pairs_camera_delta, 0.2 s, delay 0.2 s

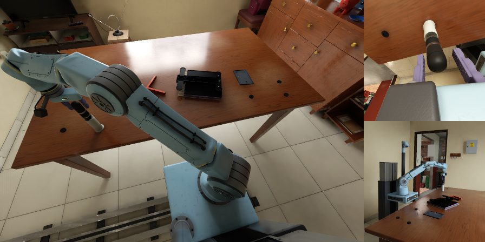R -461 -59 570, 0 53 85, 99 -12 8, 52. Base. Camera 636, 0 -54 -84

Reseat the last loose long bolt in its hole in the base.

position x=+42 y=-38 z=-29 rotation rx=+0.0 ry=-3.7 rz=-5.8
